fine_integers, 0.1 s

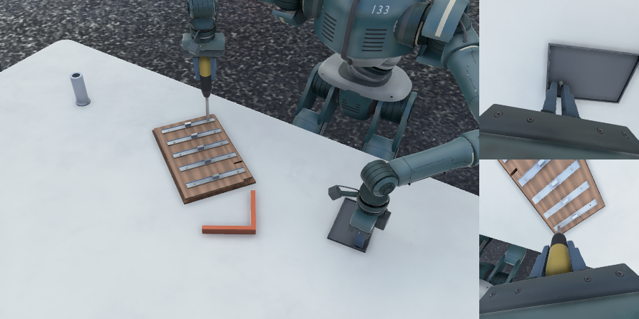R 346 -331 944, -1 0 -100, 55 -84 -1, 33. L 517 241 775, 1 0 -100, -100 1 -1, 10. Base. Camera 1266 364 1692, -62 -39 -68, -54 84 1
34625,-33126,94394,-30061,-8974,117,3262,51710,24068,77507,-22019,22331,-56,1018,0,0,0

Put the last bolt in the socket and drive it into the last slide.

34618,-33110,94501,-30065,-8974,114,28,51677,24152,77406,-22035,22346,-34,37,-4,-15,0
